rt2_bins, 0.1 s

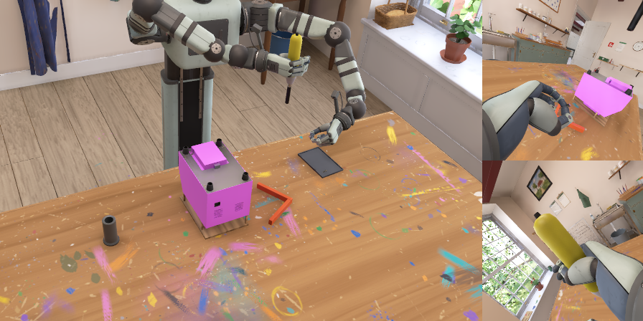R 558 152 482, 2 100 4, 100 -2 0, 0, tips 12 48 97, 18 37 103, 4 32 100, -10 37 100. L 552 211 181, -27 -88 -39, -95 30 -1, 0, tips 15 -34 90, 17 -45 91, 5 -37 53, -8 -36 47. Base. Camera 1753 -579 1218, -71 32 -63, 37 93 7

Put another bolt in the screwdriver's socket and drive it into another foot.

0 128 128 128 128 128 128 254 128 128 128 128 128 128 128 128 128 128 128 128 129 126 130 124 129 132 254 128 128 128 128 128 128 128 128 128 128 128 128 128 128 128
